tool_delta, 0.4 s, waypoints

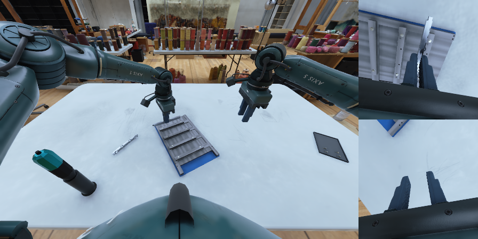R 251 301 357, 0 100 -1, 0 1 100, 30. L -63 384 426, 0 100 1, -44 -1 90, 5. Base. Head 0 42. Camera 483, 0 67 74, 100 0 0

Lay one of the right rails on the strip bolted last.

R500500501 L476515521500500500495 B500500500
